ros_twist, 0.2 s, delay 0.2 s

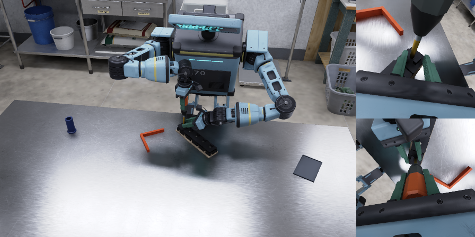R 335 -90 172, 1 0 -100, 97 -26 1, 33. L 331 -79 53, -22 -84 -50, -97 25 0, 33. Base. Camera 1673 74 1133, -78 -11 -61, -14 99 0

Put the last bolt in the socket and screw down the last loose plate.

right_twist: {linear: {x: 0.004, y: 0.008, z: 0.026}, angular: {x: 0.00, y: 0.00, z: 0.00}}
right_gripper: {position: 0.000}
left_twist: {linear: {x: 0.000, y: 0.000, z: 0.000}, angular: {x: 0.00, y: 0.00, z: 0.00}}
left_gripper: {position: 0.033}
cmd_vel: {linear: {x: 0.000, y: 0.000}, angular: {z: 0.00}}
